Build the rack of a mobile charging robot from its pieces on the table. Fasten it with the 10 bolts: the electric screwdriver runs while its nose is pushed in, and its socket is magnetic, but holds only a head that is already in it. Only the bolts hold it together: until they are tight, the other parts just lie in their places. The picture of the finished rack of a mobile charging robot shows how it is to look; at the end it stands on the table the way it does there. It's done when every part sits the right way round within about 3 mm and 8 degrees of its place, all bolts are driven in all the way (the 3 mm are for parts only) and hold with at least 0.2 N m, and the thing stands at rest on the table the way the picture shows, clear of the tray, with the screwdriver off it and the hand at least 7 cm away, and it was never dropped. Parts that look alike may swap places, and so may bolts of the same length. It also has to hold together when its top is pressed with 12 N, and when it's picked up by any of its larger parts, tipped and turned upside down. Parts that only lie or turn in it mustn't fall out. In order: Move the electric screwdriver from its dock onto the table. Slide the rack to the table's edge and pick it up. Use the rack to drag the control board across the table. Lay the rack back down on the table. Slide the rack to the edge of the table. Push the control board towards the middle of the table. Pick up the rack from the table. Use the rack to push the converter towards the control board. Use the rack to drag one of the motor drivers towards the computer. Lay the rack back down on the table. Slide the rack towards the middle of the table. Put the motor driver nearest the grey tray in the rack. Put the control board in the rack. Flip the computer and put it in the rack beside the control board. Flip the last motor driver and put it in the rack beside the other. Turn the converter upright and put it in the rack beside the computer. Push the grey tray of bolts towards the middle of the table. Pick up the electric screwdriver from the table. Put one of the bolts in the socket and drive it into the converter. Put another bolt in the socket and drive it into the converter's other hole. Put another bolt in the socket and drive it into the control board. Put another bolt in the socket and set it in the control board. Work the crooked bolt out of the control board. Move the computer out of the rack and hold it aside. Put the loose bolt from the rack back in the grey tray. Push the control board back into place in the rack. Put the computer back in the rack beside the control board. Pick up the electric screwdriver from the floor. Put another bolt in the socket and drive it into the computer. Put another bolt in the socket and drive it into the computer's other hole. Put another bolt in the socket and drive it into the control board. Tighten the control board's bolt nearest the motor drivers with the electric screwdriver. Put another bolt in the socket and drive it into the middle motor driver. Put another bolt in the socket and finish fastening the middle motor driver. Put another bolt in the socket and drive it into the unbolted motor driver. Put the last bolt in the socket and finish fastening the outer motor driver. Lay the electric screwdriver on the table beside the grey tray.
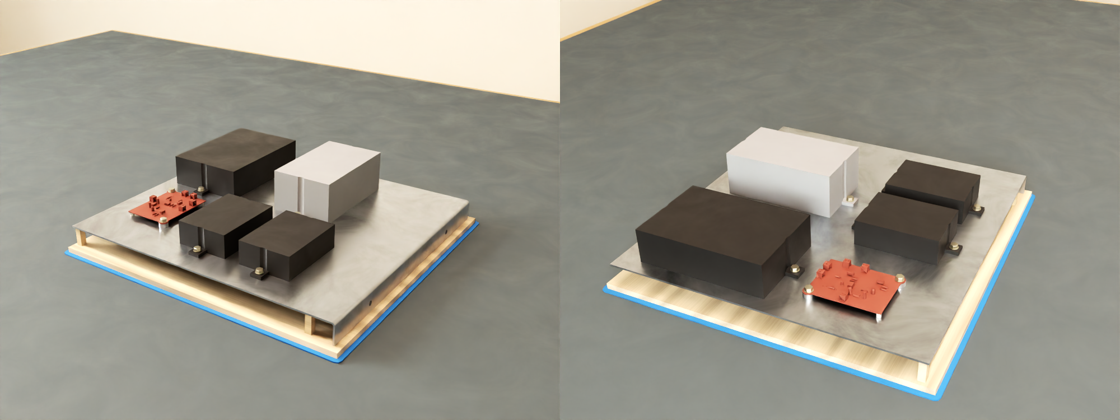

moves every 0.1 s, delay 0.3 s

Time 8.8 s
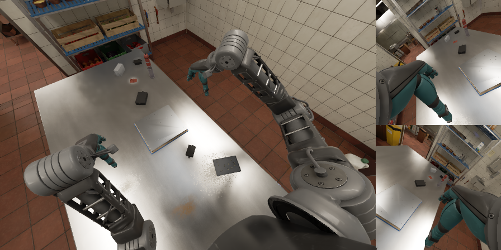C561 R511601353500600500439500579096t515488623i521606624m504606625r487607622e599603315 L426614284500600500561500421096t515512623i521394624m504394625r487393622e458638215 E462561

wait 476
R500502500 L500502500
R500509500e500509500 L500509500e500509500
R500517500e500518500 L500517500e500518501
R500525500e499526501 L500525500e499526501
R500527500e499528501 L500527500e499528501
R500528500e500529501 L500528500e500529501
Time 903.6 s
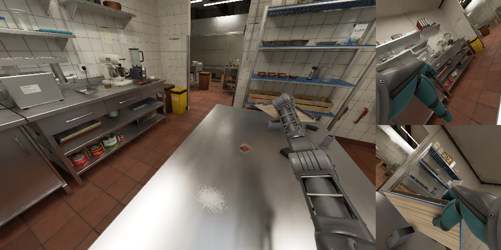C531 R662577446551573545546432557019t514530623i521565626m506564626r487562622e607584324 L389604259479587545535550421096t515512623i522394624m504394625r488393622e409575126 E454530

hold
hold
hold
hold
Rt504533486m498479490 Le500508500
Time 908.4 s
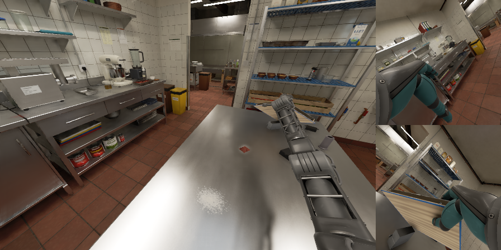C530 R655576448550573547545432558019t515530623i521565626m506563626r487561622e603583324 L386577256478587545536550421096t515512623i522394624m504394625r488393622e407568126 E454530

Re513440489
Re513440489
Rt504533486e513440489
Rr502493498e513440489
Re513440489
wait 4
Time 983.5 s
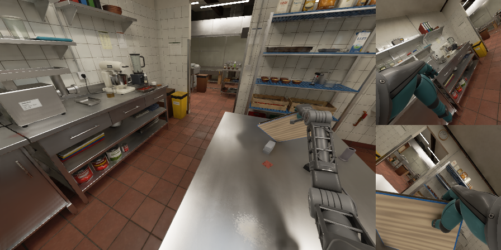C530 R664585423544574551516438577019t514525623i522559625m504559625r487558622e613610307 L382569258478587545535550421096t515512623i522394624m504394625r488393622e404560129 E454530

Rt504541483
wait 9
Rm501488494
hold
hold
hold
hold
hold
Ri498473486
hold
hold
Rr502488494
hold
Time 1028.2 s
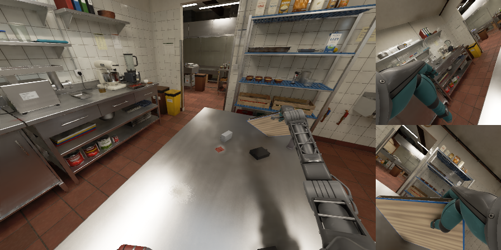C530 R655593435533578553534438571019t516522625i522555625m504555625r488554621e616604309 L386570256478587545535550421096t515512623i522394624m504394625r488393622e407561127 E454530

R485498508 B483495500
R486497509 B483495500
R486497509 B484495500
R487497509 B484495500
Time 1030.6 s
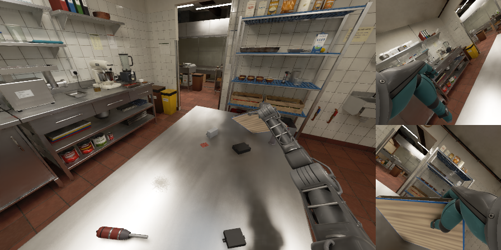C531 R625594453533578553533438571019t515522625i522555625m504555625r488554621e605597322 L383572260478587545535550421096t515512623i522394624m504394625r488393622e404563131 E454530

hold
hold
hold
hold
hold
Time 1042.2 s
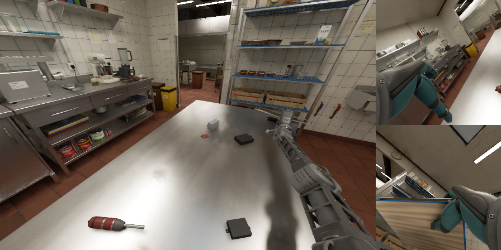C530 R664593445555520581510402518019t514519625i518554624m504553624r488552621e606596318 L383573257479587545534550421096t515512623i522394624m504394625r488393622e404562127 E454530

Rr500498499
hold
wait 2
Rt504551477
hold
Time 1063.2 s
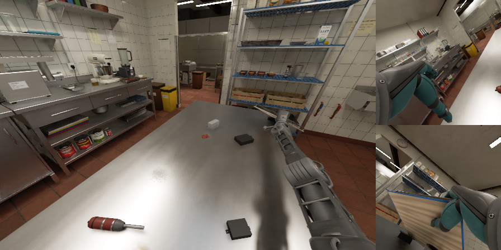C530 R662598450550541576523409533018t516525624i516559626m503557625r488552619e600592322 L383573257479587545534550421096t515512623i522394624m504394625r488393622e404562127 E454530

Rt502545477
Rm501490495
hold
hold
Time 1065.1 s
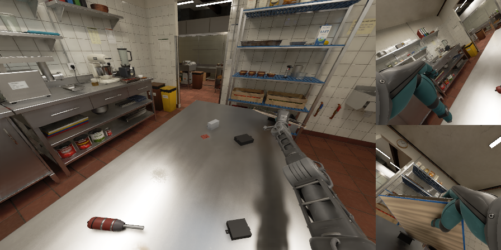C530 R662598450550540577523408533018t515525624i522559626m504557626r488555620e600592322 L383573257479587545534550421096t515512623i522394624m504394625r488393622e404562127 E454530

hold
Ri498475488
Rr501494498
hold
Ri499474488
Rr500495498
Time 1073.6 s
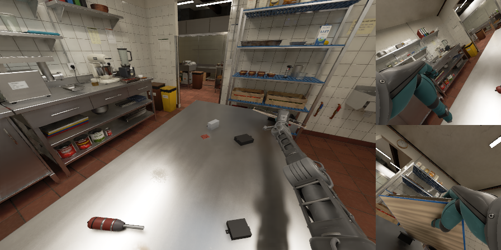C530 R662598450550540577523408533018t515525624i520559626m504557625r487555620e601592322 L383573257479587545534550421096t515512623i522394624m504394625r488393622e404562127 E454530

hold
hold
hold
hold
hold
hold
hold
hold
hold
Ri499472486
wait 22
Rt502543480
hold
hold
hold
hold
hold
hold
hold
hold
Rm500485492
hold
hold
Rm501486492
hold
hold
Rm500485492
hold
hold
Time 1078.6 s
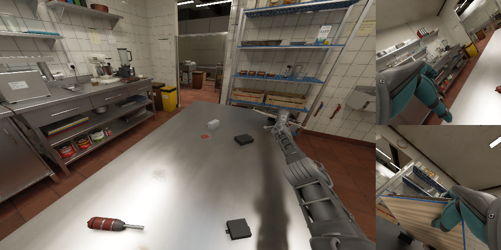C530 R662598450550540577523408533018t515525624i520559626m505557625r487555620e601592322 L383573257479587545534550421096t515512623i522394624m504394625r488393622e404562127 E454530

Ri499471485m501486492
hold
hold
hold
hold
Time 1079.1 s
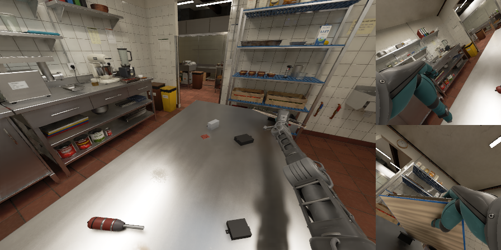C530 R662598450550540577523408533018t515525624i520559626m504557625r487555620e601592322 L383573257479587545534550421096t515512623i522394624m504394625r488393622e404562127 E454530

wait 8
Rr501495498
hold
hold
hold
hold
hold
hold
hold
Rt501543481
hold
hold
hold
hold
Rr501495499
Rt502543481
hold
Rr501494498
hold
hold
hold
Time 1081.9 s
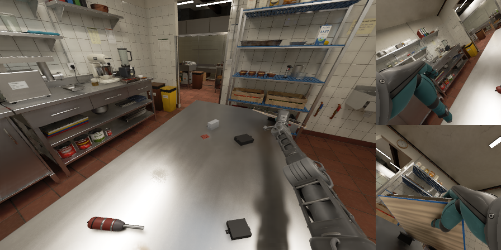C530 R662598450550540577523408533018t515524624i521559625m504557625r489555621e601592322 L383573257479587545534550421096t515512623i522394624m504394625r488393622e404562127 E454530

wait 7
Rr500494498
R502504502e498500502 L500504500
R502510502e498506502 L500510500
R502515502e499511501 L500515500
R501513501i498470484 L500511500
Rr501492497
R502504502t501541482m501484492
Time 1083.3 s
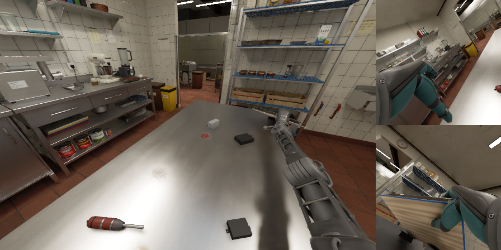C530 R664597453550539577522408532018t515525624i521559626m504557625r488555621e603592324 L386573258478587545535550421096t515512623i522394624m504394625r488393622e408562128 E454530

hold
hold
hold
hold
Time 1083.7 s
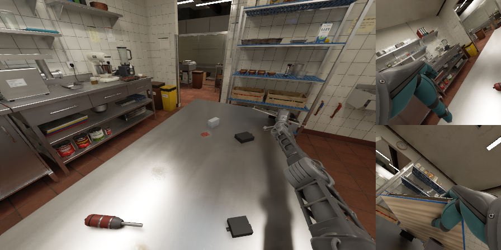C530 R663597450550537578521407531018t515526624i521560626m504558625r488556621e603593321 L385574256478587545535550421096t515512623i522394624m504394625r488393622e407563125 E454530

hold
hold
hold
hold
hold
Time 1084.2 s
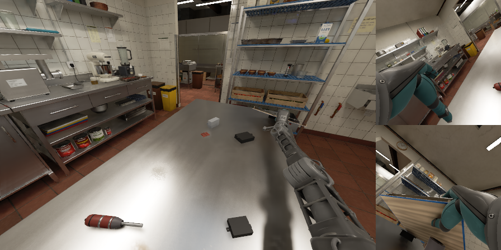C530 R663598450550537578521407530018t515526624i521560626m503558625r488556621e603593321 L385574256478587545535550421096t515512623i522394624m504394625r488393622e407563125 E454530

hold
hold
hold
Ri498469484
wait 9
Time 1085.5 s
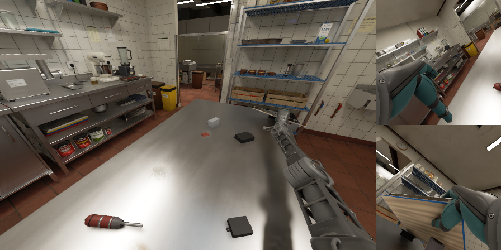C530 R663598450550537578521407531018t515526624i520560626m503558625r488556621e603593321 L385574256478587545535550421096t515512623i522394624m504394625r488393622e407563125 E454530

hold
hold
Rr501492496
hold
Ri499468483
Rr500493497
hold
Ri499468483
hold
hold
hold
hold
hold
hold
Rt501540483
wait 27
Ri499467482
hold
hold
hold
hold
hold
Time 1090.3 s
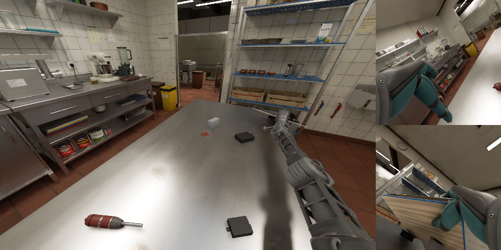C530 R663598450550537578521407531018t515526624i520560626m503558625r488556621e603593321 L385574256478587545535550421096t515512623i522394624m504394625r488393622e407563125 E454530

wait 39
R503501502493500505500e501494501
R502497502492500506500e506496497
R502492502491500506500 L500501500
R501491503490500506500
R502491503490500507500
R502491503490499507500
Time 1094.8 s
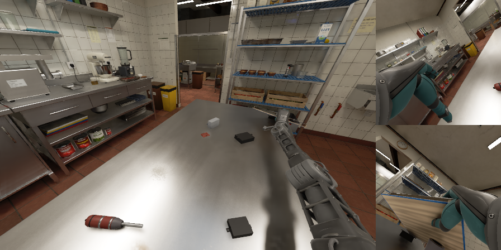C530 R662597450550539578522408532018t515526624i520560626m503558625r488556620e605594320 L385574256478586545535550421096t515512623i522394624m504394625r488393622e407563125 E454530

R501491502491499508500
R501492501492500510500
R500492501493500511500
R499492501493500509500t500540483
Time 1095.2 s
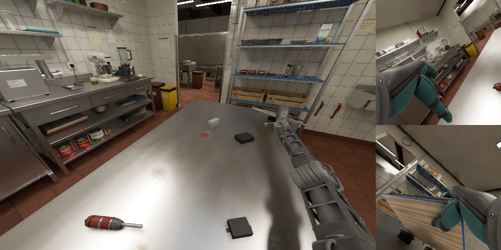C530 R662592451550545574521411540018t515526624i520560626m503558625r488556620e608594318 L385575256478586545535550421096t515512623i522394624m504394625r488393622e407563125 E454530

R497492501493500507500i499465481
R496492500492500505500i499465482r501493497
R495490499491499504500t501538483i499466482
R496490498491499504500
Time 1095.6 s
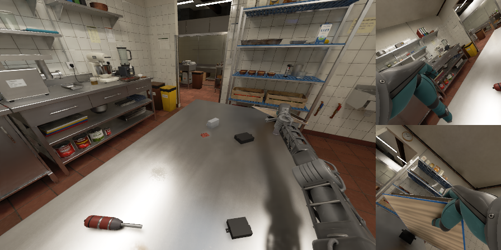C530 R661589451546552572528415544018t514527624i520562626m503560625r487557621e608592318 L386575256478586545535550421096t515512623i522394624m504394625r488393622e407563125 E454530

R498490497492500502500t503536484i499465482r501491497
Ri499464482r502490497
R501496494494502501500
Rt505536485
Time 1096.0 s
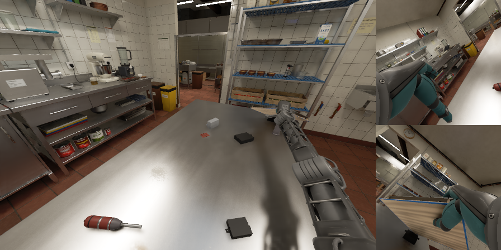C530 R659586452542558570531418549019t511529623i520563626m502562626r487562621e607589319 L386575256479586545535550421096t515512623i522394624m504394625r488393622e406563125 E454530

Rt506536485r501490496
R503495493
hold
Rm503479490r501491497
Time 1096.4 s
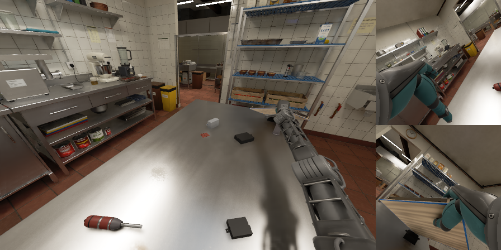C530 R658586452542558570529419550019t511529623i520563626m502563626r488562621e607588319 L386575256479587545535550421096t515512623i522394624m504394625r488393622e407563125 E454530

Rt507535484
Ri499464482r501491497
Rm499479491
Rt508535485
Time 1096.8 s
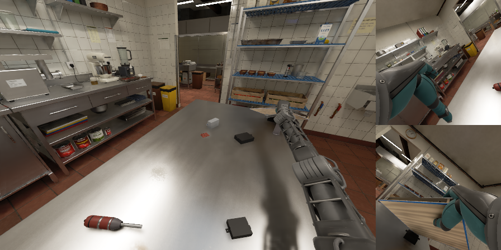C530 R658586452542558570530419550019t511530623i520563626m505563626r487563621e607588319 L386575256479587545535550421096t515512623i522394624m504394625r488393622e407563125 E454530

Ri498465482r501490497
Rt509535485
hold
hold
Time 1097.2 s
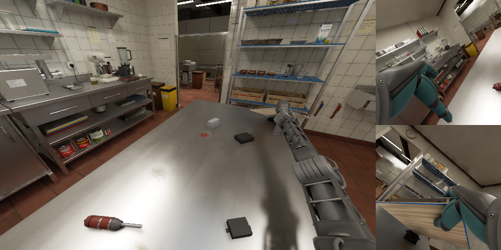C530 R658586452542558570530419550019t511530623i521563626m506564626r488564621e607588319 L386575256479587545535550421096t515512623i522394624m504394625r488393622e407563125 E454530

Rt509535484
Rt510535484
hold
hold
Rt510536484m499478490
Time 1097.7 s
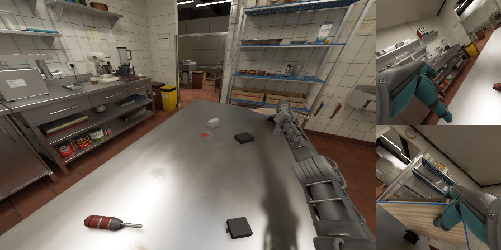C530 R658586452542558570530419550019t512530623i521563626m506564626r488564621e607588319 L385575256478587545535550421096t515512623i522394624m504394625r488393622e407563125 E454530

hold
hold
Rt510536484
hold
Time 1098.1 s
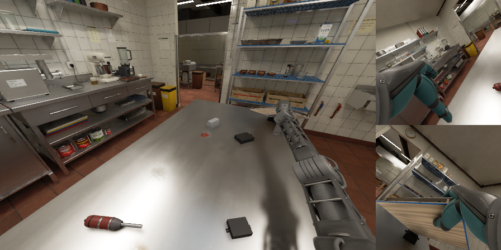C530 R658586452542558570530419550019t513530623i521563626m508564626r488564621e607588319 L385575256478587545535550421096t515512623i522394624m504394625r488393622e407563125 E454530

Rt511536484
hold
hold
Rt511536483m495477489
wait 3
Rt512537483
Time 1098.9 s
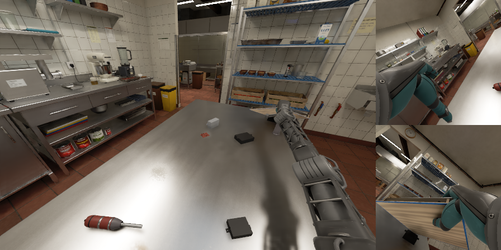C530 R658585452542558569530419550019t513529623i522563626m510563626r488564621e607588319 L385575256478587545535550421096t515512623i522394624m504394625r488393622e407563125 E454530

hold
hold
hold
Rm495476488
hold
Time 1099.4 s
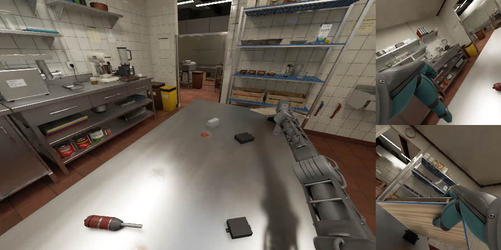C530 R658586452542558569530419550019t513530624i522563626m510563626r488564621e607588319 L385575256478587545535550421096t515512623i522394624m504394625r488393622e407563125 E454530

hold
Rm499478489
Rm499478490
Rm499478489
Rm500479490 L498499499
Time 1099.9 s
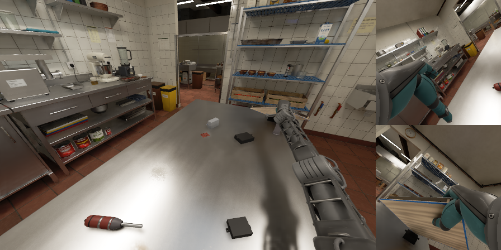C530 R658586452542558569530419550019t514530624i521563626m506563626r488563621e607588319 L385575256478587545535550421096t515512623i522394624m504394625r488393622e407563125 E454530

Rm504482492
R502497496m501480491
Rm503481492
Rm503481491
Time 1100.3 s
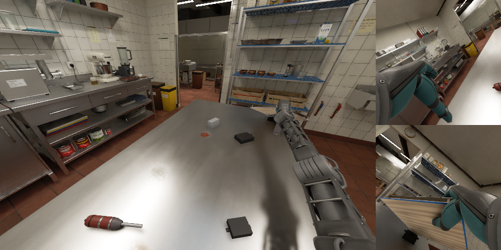C530 R658585452543558569530419550019t515529624i521563626m502562626r488561621e607588319 L385575256478587545535550421096t515512623i522394624m504394625r488393622e407563125 E454530

Rr501493498
Rm502480490
Rm500479489
Rm499478489
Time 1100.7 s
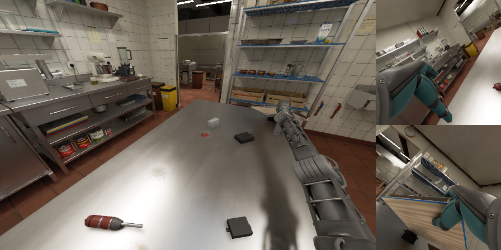C530 R659585452543558569530419550019t516529624i521563626m504562626r488561621e607588319 L385575256478587545535550421096t515512623i522394624m504394625r488393622e407563125 E454530

Rm498478488
Rt509537483
Rm500479489
Rr500492497
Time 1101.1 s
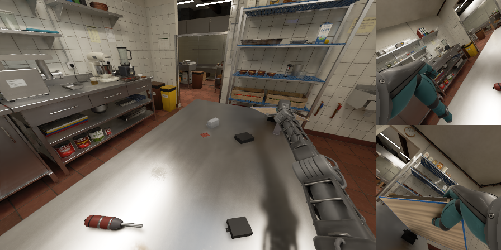C530 R659585452543558569531419550019t516529624i521563626m506562626r488561621e607588319 L385575256478587545535550421096t515512623i522394624m504394625r488393622e407563125 E454530

Rm499478489
Rm497476488
Rm497476487
Rm499478489
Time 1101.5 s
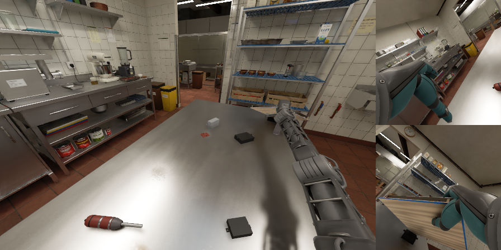C530 R659585452543558569531419550019t516529624i522563626m509563626r488562621e607588319 L385575256478587545535550421096t515512623i522394624m504394625r488393622e407563125 E454530

Rt509537483m503482491
Ri499464482m501480490
Ri498465482m498477488r501492497
Rm502480490
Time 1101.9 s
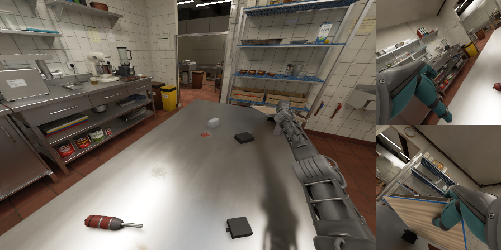C530 R659585452543558569531419550019t516529624i521563626m506562626r487560621e607588319 L385575256478587545535550421096t515512623i522394624m504394625r488393622e407563125 E454530

Rt508537483i499464482m504482491
Rm500479489
Ri498465482m499478489
Rm498477488
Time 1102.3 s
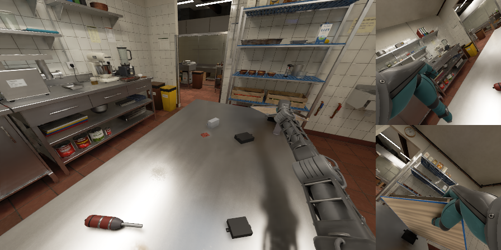C530 R659585452543558569531419550019t516529624i521563626m506562626r488561621e607588319 L385575256478587545535550421096t515512623i522394624m504394625r488393622e407563125 E454530

Rm495476487
hold
Rm498478488
Rm499478489
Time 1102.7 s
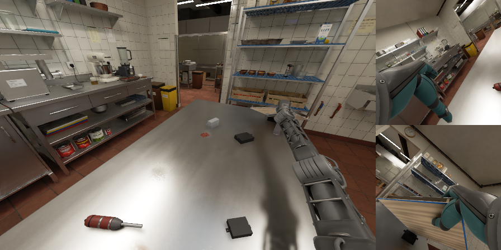C530 R659585452543558569530419550019t515529624i521563626m508562626r488561621e607588319 L385575256478587545535550421096t515512623i522394624m504394625r488393622e407563125 E454530

Rm498477488
Rm495476487
hold
Rm499478489
